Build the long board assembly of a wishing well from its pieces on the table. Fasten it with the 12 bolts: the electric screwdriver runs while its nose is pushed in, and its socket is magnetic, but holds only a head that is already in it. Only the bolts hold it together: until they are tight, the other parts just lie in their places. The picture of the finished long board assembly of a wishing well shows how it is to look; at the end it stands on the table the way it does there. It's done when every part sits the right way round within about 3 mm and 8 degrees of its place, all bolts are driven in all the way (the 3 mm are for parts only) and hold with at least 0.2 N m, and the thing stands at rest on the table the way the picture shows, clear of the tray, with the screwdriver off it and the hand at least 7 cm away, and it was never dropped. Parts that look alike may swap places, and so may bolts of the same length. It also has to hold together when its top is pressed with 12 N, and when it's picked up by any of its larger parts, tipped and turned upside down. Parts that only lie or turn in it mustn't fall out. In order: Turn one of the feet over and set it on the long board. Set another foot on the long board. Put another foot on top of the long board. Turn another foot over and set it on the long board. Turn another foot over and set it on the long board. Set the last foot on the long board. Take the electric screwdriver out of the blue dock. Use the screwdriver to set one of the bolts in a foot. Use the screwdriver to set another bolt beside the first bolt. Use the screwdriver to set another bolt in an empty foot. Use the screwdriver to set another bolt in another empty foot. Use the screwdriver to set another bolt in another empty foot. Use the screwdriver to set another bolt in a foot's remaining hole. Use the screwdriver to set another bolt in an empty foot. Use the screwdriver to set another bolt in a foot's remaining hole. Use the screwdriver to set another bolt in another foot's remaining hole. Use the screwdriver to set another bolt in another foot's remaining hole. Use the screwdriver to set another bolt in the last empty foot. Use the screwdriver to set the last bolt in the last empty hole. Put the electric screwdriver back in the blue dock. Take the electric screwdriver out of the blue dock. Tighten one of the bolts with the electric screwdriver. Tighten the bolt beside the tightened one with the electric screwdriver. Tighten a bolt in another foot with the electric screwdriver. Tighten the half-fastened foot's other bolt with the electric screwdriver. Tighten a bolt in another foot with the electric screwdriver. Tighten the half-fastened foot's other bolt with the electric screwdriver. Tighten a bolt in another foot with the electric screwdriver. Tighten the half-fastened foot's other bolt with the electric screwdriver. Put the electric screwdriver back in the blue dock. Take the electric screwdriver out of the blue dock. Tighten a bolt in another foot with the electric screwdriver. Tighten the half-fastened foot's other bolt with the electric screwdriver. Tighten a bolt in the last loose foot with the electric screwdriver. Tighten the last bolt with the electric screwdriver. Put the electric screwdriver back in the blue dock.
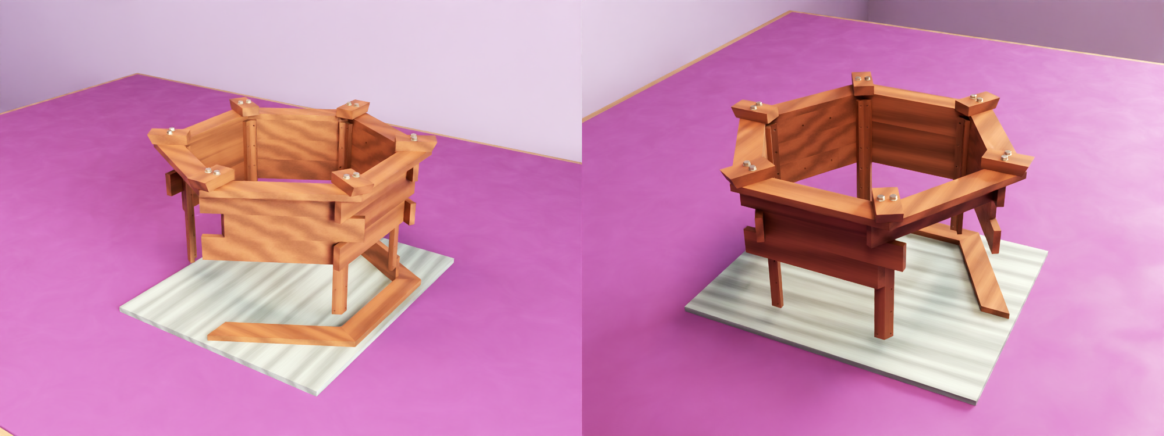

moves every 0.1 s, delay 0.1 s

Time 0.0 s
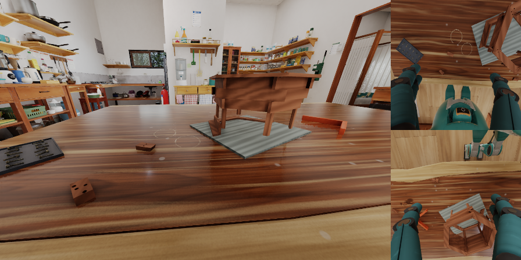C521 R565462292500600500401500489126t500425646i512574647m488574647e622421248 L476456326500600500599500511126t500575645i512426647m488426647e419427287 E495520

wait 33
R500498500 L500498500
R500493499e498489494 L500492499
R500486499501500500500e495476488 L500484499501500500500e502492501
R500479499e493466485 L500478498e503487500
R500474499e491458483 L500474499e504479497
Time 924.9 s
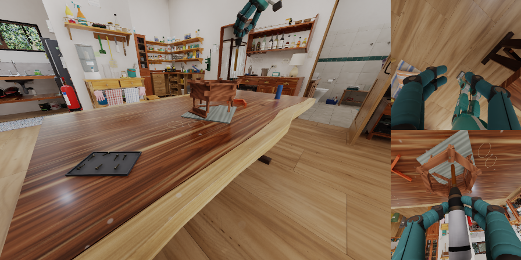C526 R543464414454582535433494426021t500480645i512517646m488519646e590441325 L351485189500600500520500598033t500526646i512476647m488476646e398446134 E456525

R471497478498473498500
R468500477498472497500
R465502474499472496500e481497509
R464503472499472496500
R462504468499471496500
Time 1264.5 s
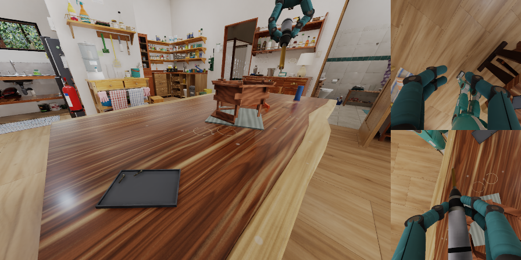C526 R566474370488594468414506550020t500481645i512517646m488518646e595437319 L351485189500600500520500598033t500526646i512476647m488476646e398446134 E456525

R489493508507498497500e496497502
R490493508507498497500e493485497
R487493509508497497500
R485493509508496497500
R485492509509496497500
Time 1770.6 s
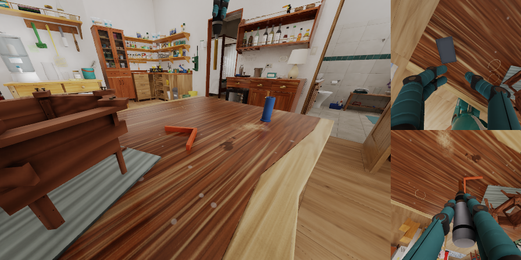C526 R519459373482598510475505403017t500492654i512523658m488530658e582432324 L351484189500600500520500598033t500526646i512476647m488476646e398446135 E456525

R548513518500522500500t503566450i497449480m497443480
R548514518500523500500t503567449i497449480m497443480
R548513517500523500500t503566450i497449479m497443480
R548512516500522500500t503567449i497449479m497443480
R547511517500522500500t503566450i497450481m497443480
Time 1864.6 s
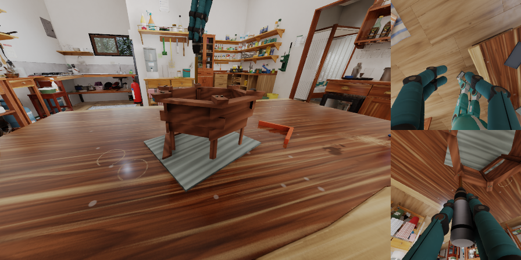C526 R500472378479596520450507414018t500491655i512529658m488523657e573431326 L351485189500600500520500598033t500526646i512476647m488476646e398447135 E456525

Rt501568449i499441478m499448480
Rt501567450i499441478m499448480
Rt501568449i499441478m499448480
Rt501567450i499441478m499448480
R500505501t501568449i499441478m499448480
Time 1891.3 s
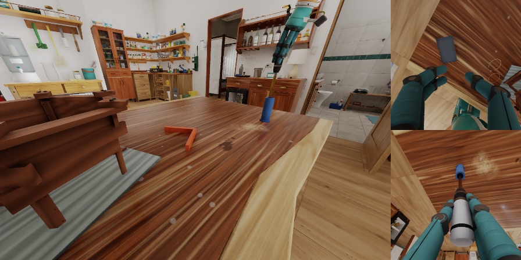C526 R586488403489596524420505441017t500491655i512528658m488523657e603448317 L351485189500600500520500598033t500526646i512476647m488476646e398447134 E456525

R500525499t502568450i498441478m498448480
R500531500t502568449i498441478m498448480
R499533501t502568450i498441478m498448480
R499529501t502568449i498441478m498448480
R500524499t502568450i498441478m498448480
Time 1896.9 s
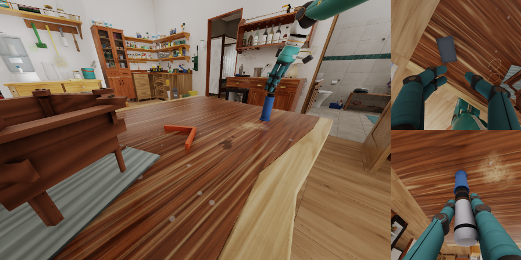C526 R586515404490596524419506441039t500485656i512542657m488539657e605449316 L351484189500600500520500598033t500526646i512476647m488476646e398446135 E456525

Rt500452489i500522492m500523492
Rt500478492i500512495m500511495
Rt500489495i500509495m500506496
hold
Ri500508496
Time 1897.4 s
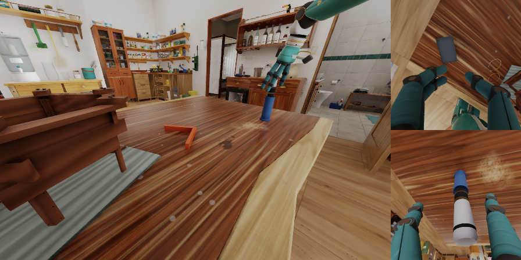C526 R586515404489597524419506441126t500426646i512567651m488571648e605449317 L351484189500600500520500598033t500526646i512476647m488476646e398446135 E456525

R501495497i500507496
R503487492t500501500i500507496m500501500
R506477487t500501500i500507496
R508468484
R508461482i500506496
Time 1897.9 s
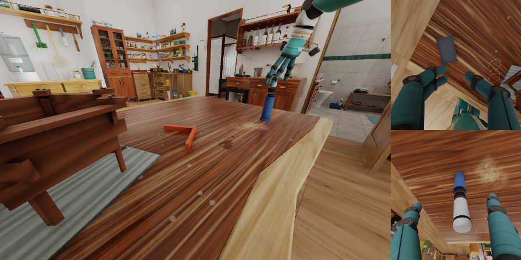C526 R588507400489596524419506441126t500425646i512569650m488574646e609451313 L351484189500600500520500598033t500526646i512476647m488476646e398446135 E456525

R507459481i500504497
R507460482i500506496
R506464486i500506496
R504470489i500506496
R503474491
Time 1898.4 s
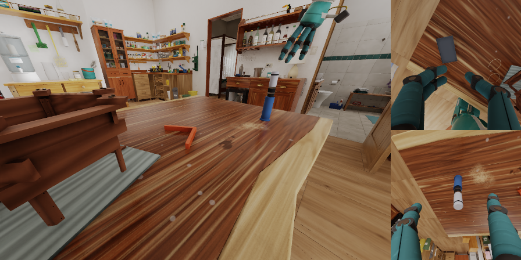C526 R592486391489596524419506441126t500425645i512570650m488574646e615452307 L351484189500600500520500598033t500526646i512476647m488476646e398446135 E456525

R503479493i500504497
R502484495i500506496
R501489496i500506497
Ri500504497
Ri500506496
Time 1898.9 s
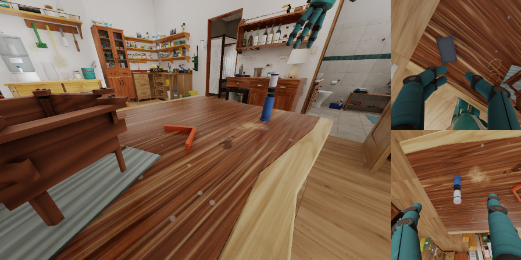C526 R593477387489596524419506441126t500425645i512570650m488574646e615451307 L351484189500600500520500598033t500526646i512476647m488476646e398446135 E456525

Ri500506497
Ri500504497
Ri500506496
Ri500506497
Ri500504497
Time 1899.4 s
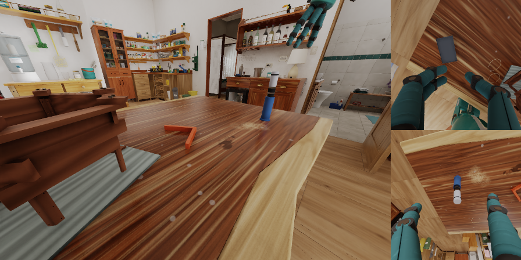C526 R593477388489597524419506441126t500425645i512570650m488574646e615451307 L351484189500600500520500598033t500526646i512476647m488476646e398446135 E456525

Ri500506496
Ri500506497
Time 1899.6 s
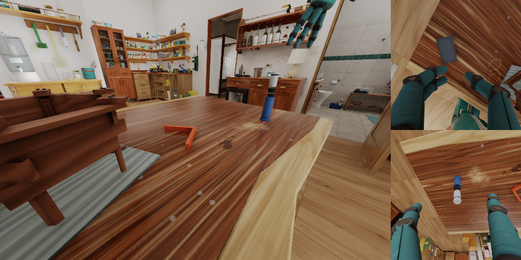C526 R593477388489597524419506441126t500425645i512570650m488574646e615451307 L351484189500600500520500598033t500526646i512476647m488476646e398446135 E456525

Ri500506496
hold
Ri500504497
Ri500506496
Ri500506497
Ri500504497
Ri500506496
Ri500506497
Ri500504497
Ri500506496
Ri500506497
Ri500504497
Ri500506496
Ri500506497
Ri500506496
hold
Ri500504497
Ri500506496
Ri500506497
Ri500504497
Ri500506496
Ri500506497
Ri500504497
Ri500506496
Ri500506497
Ri500506496
hold
Ri500504497
Ri500506496
Ri500506497
Ri500504497
Ri500506496
Ri500506497
Ri500504497
Ri500506496
Ri500506497
done
